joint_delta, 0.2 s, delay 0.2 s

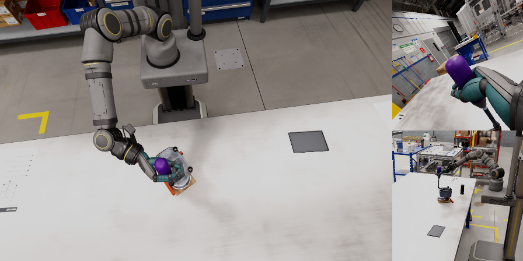R joints 38 52 29 82 72 56 -41, 607 49 281, -7 97 -23, 100 6 -6, 0, tips 13 38 103, 17 50 103, 4 42 103. Torso joints 580. Base. Camera 801 108 870, -46 0 -89, 9 100 -4

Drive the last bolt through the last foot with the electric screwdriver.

R501503499501499500495500t500507498i500498500m500499500
